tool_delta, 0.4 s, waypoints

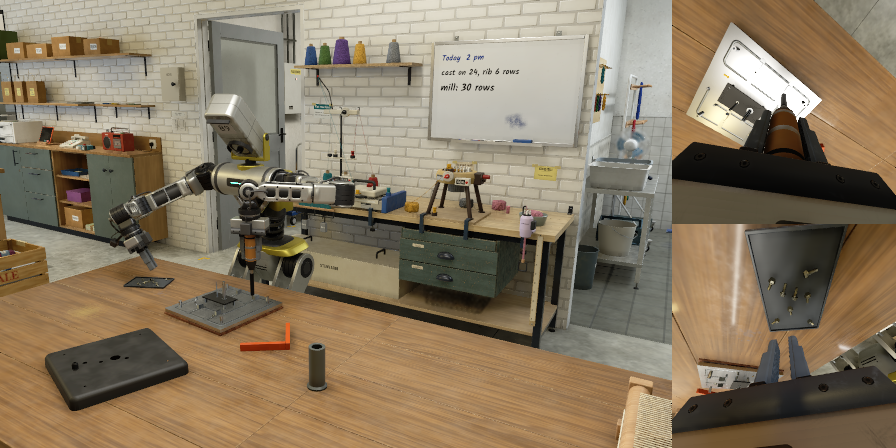R -644 591 1806, 47 88 -4, -3 6 100, 14. L -264 495 1621, 0 100 0, 98 0 -20, 36. Base. Camera 666, 0 24 97, 100 0 0

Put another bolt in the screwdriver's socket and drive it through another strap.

R509509497498510467500 L500500499500500500464 B500500500
